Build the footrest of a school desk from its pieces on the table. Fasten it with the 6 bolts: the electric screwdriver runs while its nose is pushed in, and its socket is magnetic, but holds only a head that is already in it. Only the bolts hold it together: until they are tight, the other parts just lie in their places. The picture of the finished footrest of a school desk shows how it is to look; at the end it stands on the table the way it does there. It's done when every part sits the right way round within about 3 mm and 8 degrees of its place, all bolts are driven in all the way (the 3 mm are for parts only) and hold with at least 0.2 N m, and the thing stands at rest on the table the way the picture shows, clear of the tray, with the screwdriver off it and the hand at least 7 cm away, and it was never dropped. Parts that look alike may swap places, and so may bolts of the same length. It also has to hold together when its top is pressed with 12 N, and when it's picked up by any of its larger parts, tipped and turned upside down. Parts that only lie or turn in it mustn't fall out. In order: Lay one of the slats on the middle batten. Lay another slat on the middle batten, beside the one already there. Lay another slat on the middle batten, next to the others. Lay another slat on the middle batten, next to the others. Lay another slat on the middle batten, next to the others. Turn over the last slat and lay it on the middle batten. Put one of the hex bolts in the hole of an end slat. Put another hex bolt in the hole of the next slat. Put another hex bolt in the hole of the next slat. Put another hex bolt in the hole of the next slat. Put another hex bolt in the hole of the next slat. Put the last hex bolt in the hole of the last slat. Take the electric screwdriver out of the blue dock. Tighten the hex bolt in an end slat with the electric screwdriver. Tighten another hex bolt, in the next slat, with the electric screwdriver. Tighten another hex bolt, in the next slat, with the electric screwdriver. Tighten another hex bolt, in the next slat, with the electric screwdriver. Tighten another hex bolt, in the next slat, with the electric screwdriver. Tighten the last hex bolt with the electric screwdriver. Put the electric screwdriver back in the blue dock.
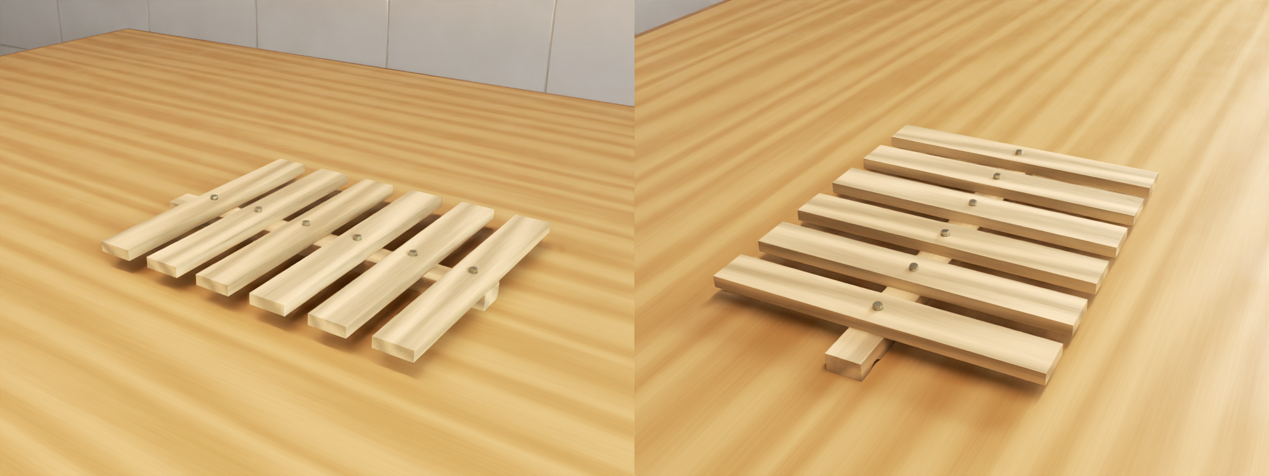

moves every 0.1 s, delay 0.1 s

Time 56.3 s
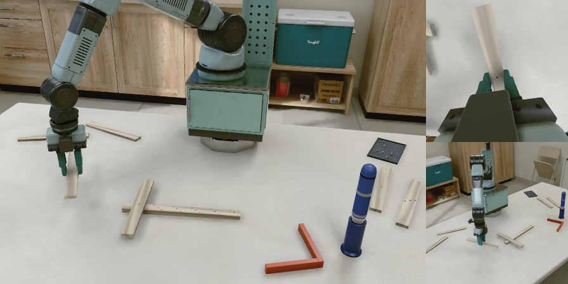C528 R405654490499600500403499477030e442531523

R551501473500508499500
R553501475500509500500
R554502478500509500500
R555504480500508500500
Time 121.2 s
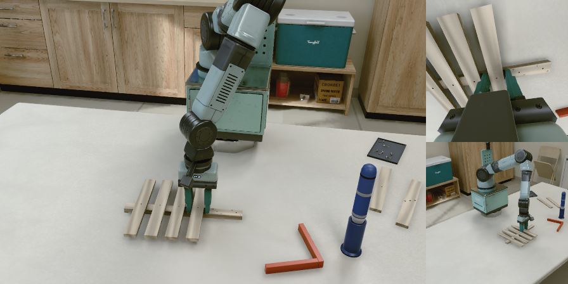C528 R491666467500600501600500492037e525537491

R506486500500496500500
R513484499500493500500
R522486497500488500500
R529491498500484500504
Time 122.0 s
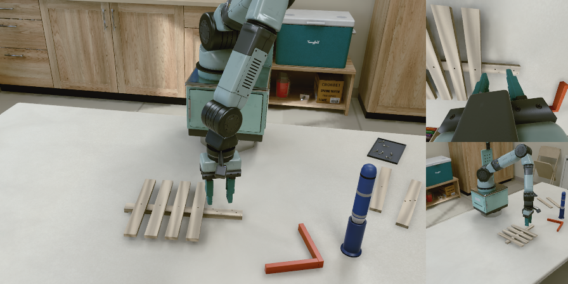C528 R506657466500600500598500521041e535529498

R535498501500480500500
R535498501500480500500
R534497500500480499500
R533497500500481499500
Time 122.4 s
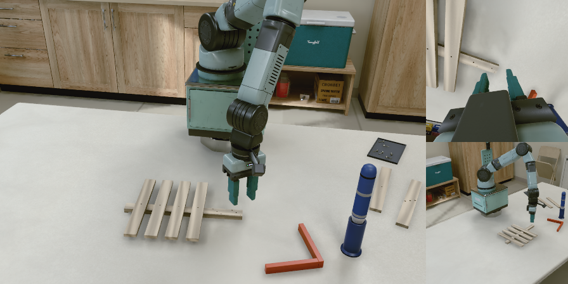C528 R520656466500600500588500548041e543528503

R534498501500481500500
R535499503500480500500
R534499504500480500500
R533499504500480500500
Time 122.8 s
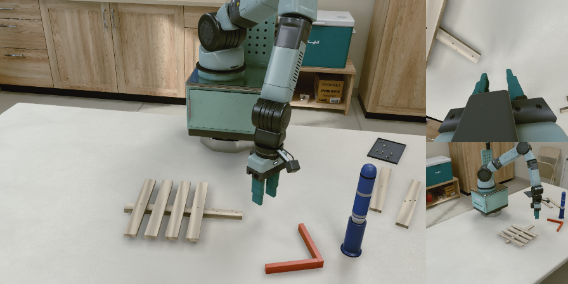C528 R534655466500600500571500570041e549527507

R533500505500480500500
R532500506500481500504
R533500507500480500500
R533499507500481500500
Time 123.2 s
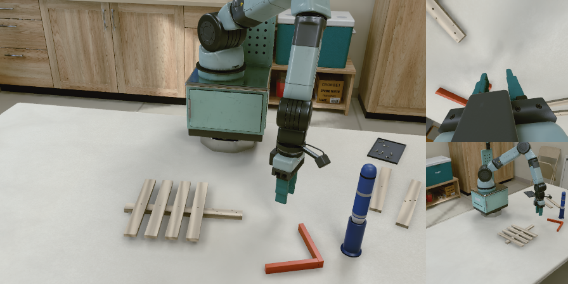C528 R548655468500600500549500587041e555527511

R533500508500481500500
R534500508500480500500
R534500509500480500500
R532500509500481500500
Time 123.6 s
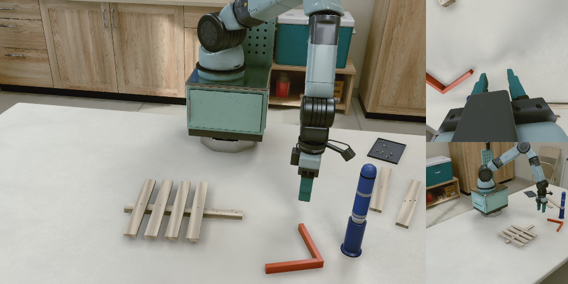C528 R562655471499600500522500597045e561528516

R533501511501480500503
R532502511500480500500
R532503511500480499500
R533502511500481499496
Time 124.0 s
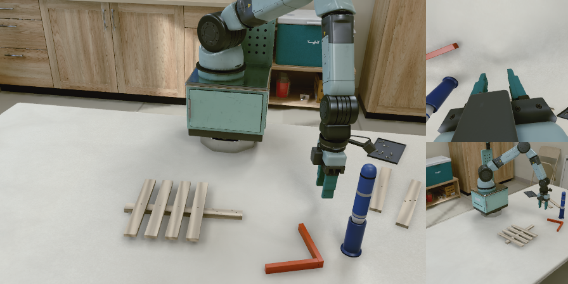C528 R575655475499600500495500600048e566529520

R533502512500481500500
R533502513500480500500
R531502514500480500507
R530502514500481500500
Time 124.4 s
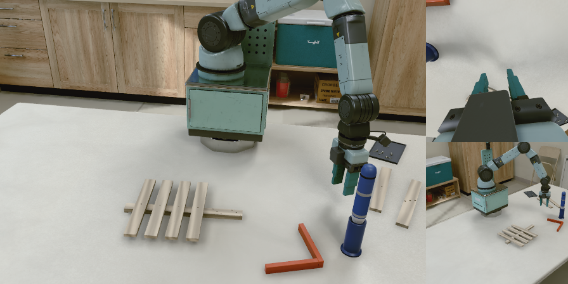C528 R589656480500600500467500594044e571531524

R531503515500481500500
R530503515500480500500
R531503516500480500500
R531503516500480500500
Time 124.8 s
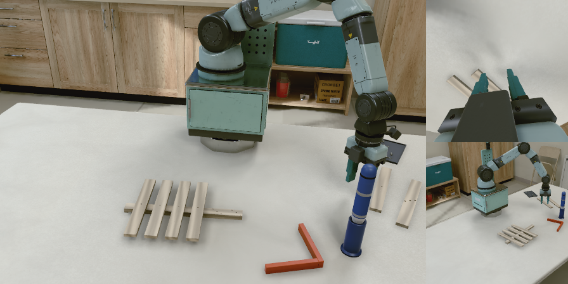C528 R601657486499600500442500582044e575534528

R530505517500481500500
R530505518500480499500
R528507518500481500500
R525508516500483500500
